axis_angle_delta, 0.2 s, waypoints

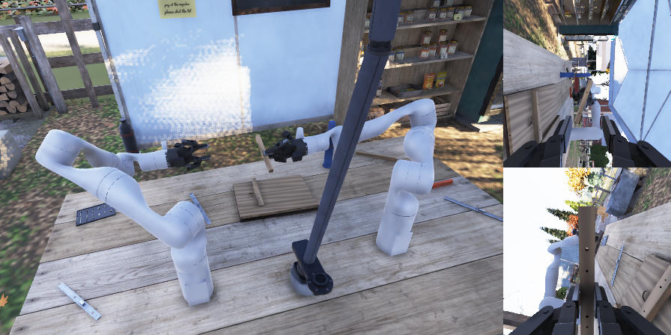R 467 -23 946, -2 100 -5, 32 -4 -95, 18. L 534 230 964, 1 -100 0, 0 0 100, 44. Camera -545 268 1596, 81 -17 -56, -24 -97 -5

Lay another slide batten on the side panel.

right position: -0.2 -0.4 -0.5; rotation: -0.15 -0.98 0.10 15.4; gripper: 0.0
left position: 0.0 4.7 -0.5; rotation: -0.52 0.09 -0.85 0.4
